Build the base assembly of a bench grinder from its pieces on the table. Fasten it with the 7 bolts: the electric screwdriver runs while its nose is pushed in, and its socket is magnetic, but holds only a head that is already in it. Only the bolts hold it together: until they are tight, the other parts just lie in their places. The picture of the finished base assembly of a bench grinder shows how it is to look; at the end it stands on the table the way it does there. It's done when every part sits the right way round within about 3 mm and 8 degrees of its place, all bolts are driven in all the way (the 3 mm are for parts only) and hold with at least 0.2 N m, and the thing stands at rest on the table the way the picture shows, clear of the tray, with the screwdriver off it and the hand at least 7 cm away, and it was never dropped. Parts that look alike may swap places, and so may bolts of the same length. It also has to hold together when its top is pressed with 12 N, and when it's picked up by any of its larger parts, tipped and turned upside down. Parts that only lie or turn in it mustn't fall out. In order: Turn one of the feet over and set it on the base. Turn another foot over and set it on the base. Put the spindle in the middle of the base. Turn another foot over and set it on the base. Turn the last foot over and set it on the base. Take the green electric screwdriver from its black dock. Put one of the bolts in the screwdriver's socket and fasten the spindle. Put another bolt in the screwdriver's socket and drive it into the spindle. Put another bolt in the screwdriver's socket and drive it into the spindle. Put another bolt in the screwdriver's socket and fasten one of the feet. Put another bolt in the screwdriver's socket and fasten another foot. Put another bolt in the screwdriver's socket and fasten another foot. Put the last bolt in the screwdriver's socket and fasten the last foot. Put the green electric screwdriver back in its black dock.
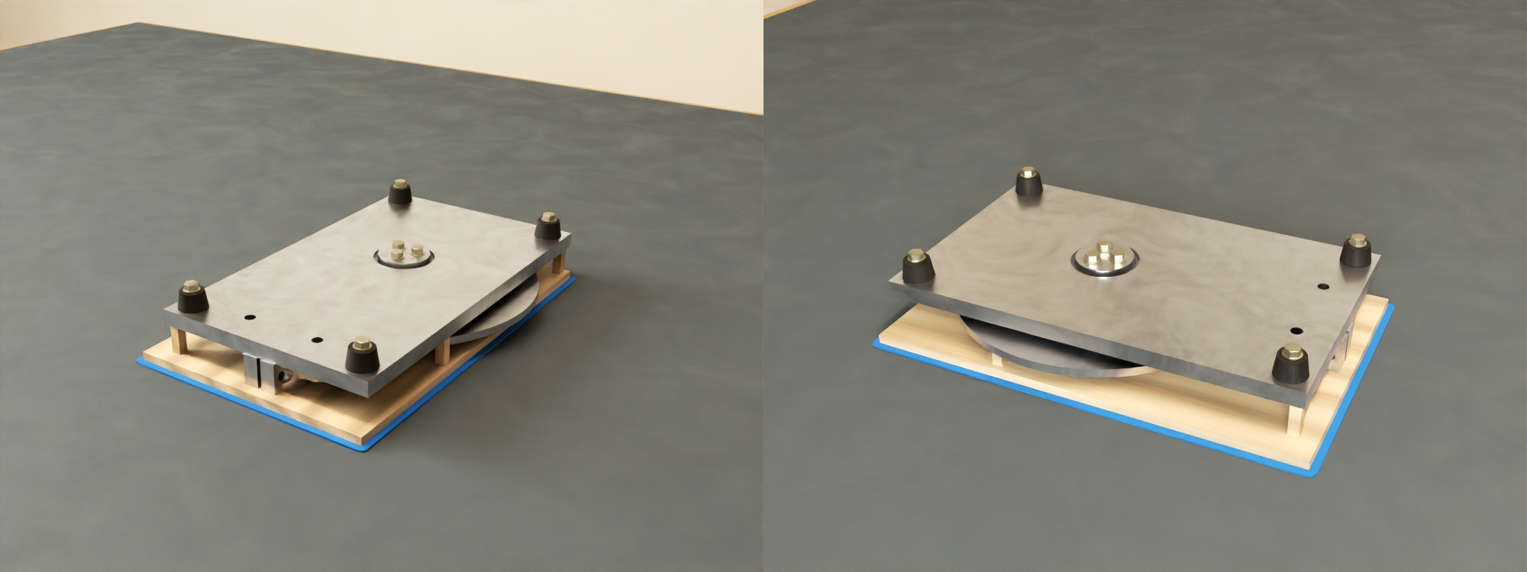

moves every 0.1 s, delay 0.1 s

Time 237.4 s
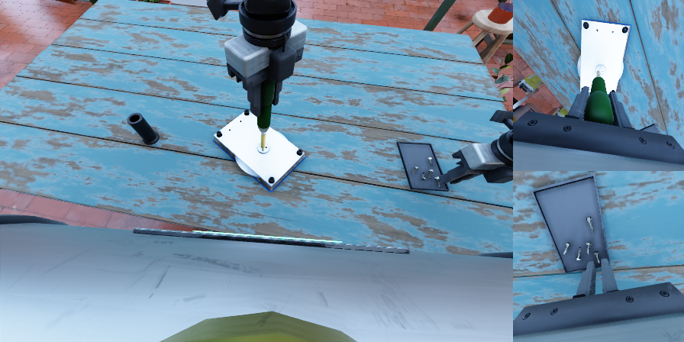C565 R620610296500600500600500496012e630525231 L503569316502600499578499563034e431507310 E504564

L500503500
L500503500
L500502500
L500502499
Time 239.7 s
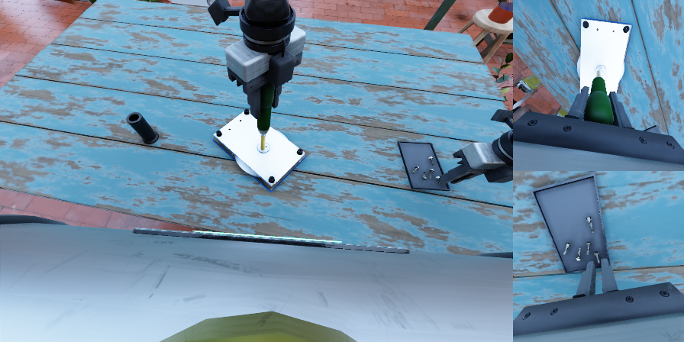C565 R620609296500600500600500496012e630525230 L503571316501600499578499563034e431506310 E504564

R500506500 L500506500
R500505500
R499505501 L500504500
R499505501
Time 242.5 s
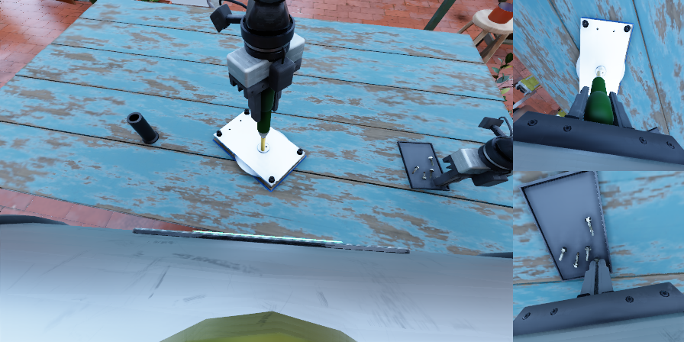C565 R620615296500600500600500496003e630528232 L503573316501600500578499563034e432507310 E504564

L500505500
hold
hold
hold
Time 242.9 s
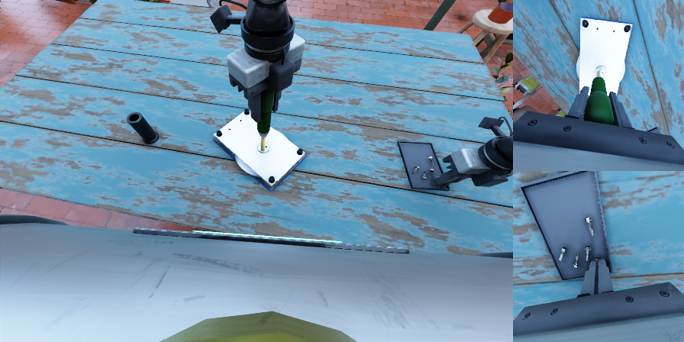C565 R620615296500600500600500496003e630528232 L503573316501600500578499563034e431508310 E504564

hold
hold
hold
hold
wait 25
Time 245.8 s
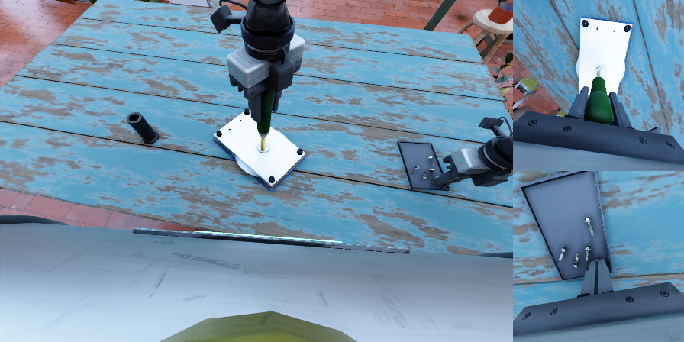C565 R620615296500600500600500496003e630528232 L503573316501600500578499563034e432508310 E504564

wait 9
R500498500 L499502500
R500493500 L499498500500501500500
R499481501500507502500 L499486500500505498500
R497470502500516504500 L500474501499510495500
R485467505500528506500 L500459505499518491500
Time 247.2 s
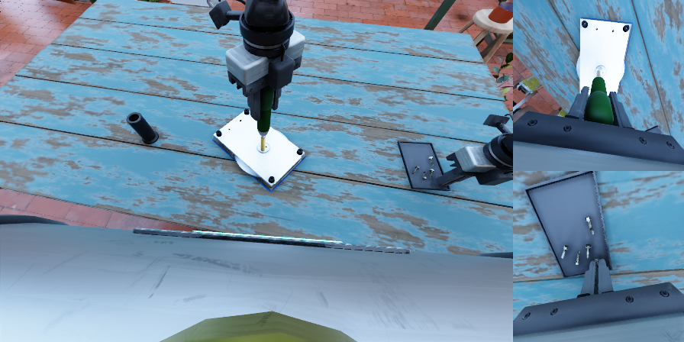C565 R619611296499600500600501492003e630526231 L503571316502600499580499560034e430507310 E504564

R472471509500537508500 L497453510499526487500
R465477511499542510500 L495452515501531485500
R464482510497543511500 L494453518503532484500
R466485510495543512500 L494462522503527486500e486501496
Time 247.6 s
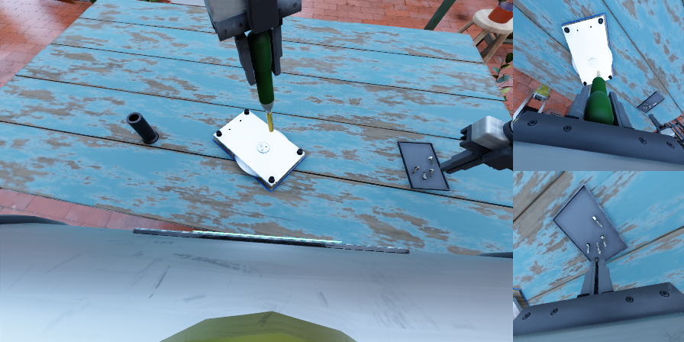C565 R609599299488599503582511444003e630523230 L502552320519598495594483529034e422506307 E504564

R468486510494542512500 L493473526503520489500
R469487510492542512500 L494485521503513493500
R469488509491542512500 L496493511502506497500
R471489508489541512500 L499497504501502499500
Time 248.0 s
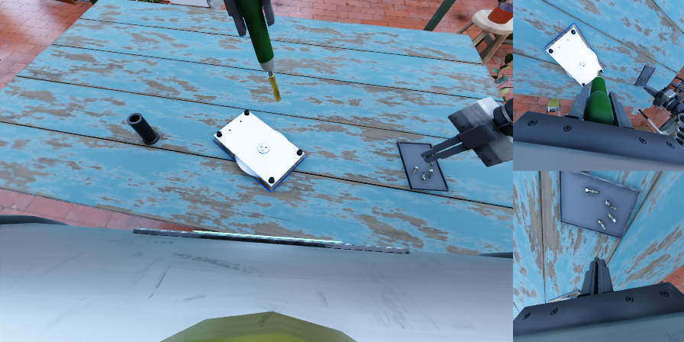C565 R593592304472596507522513403003e630527233 L499540330533594491594466496034e418508306 E504564

R472490508488541513500
R472489509487540513500
R472488509485540514500
R472490508483539514500
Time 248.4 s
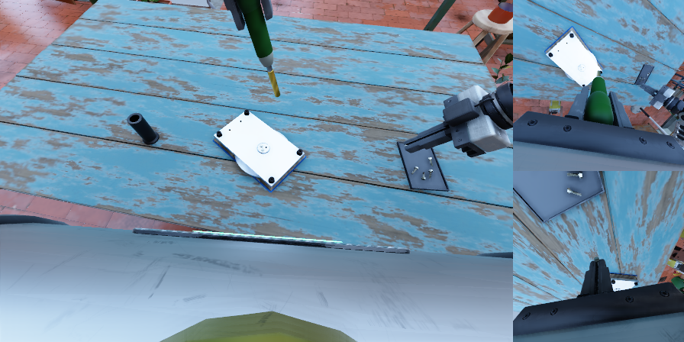C565 R582588307461592510469497405003e629530235 L499539331534594491594466495034e418508306 E504564

R472492508482538514500
R472492509481537514500
R473492509480537515500
R472492509479536515500
